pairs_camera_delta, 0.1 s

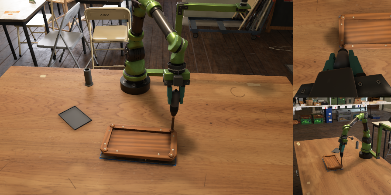R 113 11 990, 1 90 43, -100 3 -5, 35. Camera 830, 1 -79 -61

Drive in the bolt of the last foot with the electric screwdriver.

position x=+1 y=+0 z=+0 rotation rx=-0.2 ry=-0.3 rz=+0.3 grip=-10
